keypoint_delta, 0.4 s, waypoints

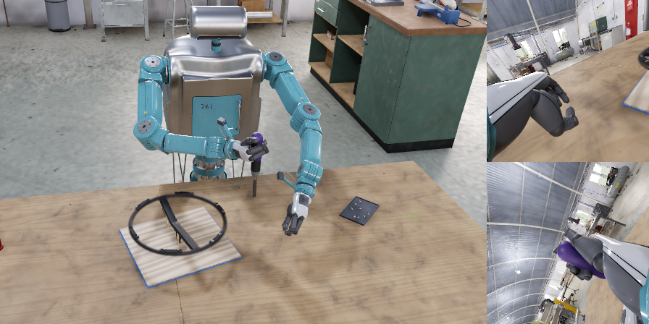R 127 712 1289, 91 -42 -2, -1 1 -100, 0, tips 65 96 78, 21 30 78, 5 27 64. L 182 1012 1234, -40 87 -29, -11 27 96, 4, tips 18 -33 106, 18 -61 108, 6 -43 74. Base. Camera 1093, 3 52 85, 100 -5 0

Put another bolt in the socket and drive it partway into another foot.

R498500498500501500500501500t499499502i501501488m501506493 L498501499502498495501501504t500500500i500500500m500500500 B501497500
